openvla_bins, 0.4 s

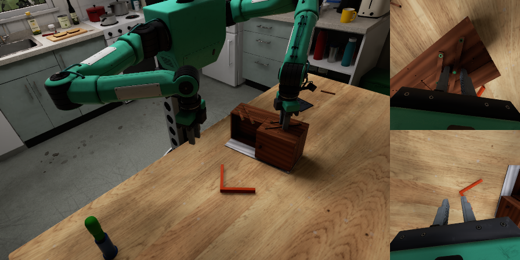R -2 25 819, 10 78 62, 48 -58 66, 26. L 347 -24 963, 9 78 61, 7 61 -79, 23. Base. Camera 1544, -10 -78 -61

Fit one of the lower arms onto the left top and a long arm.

128 128 128 128 128 128 60 135 93 133 132 155 149 70 128 128 128
